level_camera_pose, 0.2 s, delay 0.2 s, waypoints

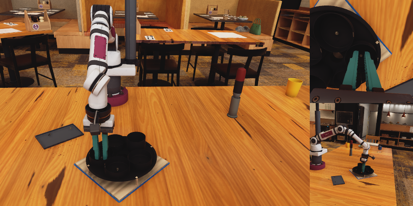R -144 470 582, -2 100 4, -100 -2 -1, 13. Camera 519, 2 44 90, 100 -4 0
R464617396498600504400498499013

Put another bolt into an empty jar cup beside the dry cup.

R464616396499600504400499499013
